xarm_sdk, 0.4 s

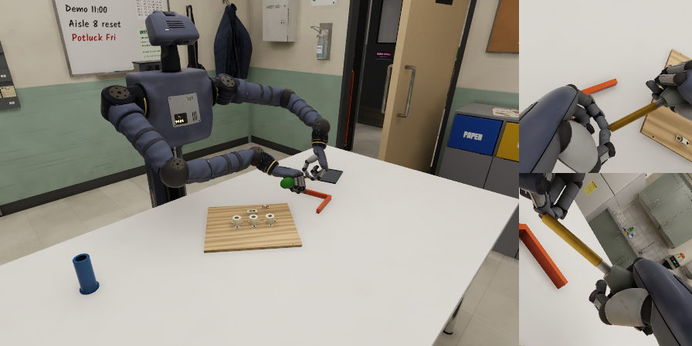R 556 184 80, 51 -2 -86, 74 52 43, 0, tips 36 63 103, 20 34 72, 6 33 72, -9 28 69, -21 28 68. L 485 302 95, -30 -65 -69, -89 -7 45, 0, tips 18 -40 105, 19 -54 107, 6 -44 67, -10 -41 59, -22 -40 54. Camera 1186 -616 624, -66 63 -41, 69 73 0
right.set_servo_cartesian([555.7, 183.7, 80.4, 153.6, 16.0, 117.1])
right.set_gripper_position(0)
right.move_thumb(36.5, 62.9, 102.7)
right.move_index(19.7, 34.4, 72.5)
right.move_middle(5.5, 33.0, 72.4)
right.move_ring(-8.7, 28.4, 69.3)
right.move_little(-20.9, 27.6, 67.8)
left.set_servo_cartesian([485.4, 301.8, 94.7, 147.1, -34.2, -65.8])
left.set_gripper_position(0)
left.move_thumb(17.5, -40.5, 105.4)
left.move_index(18.9, -53.7, 107.4)
left.move_middle(6.5, -44.3, 66.5)
left.move_ring(-10.3, -41.2, 59.1)
left.move_little(-21.6, -40.4, 53.8)

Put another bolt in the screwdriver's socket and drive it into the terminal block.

right.set_servo_cartesian([554.6, 183.8, 81.4, 153.7, 16.1, 117.3])
right.move_thumb(34.7, 65.0, 102.1)
right.move_index(21.3, 44.2, 57.4)
right.move_middle(4.5, 42.0, 55.5)
right.move_ring(-10.5, 39.5, 49.4)
right.move_little(-21.7, 38.8, 47.1)
left.set_servo_cartesian([482.4, 311.3, 92.5, 147.1, -34.2, -65.9])
left.move_thumb(18.3, -42.5, 104.2)
left.move_index(19.0, -52.7, 107.1)
left.move_middle(6.4, -44.4, 66.6)
left.move_ring(-10.5, -41.5, 58.9)
left.move_little(-21.2, -40.3, 53.7)
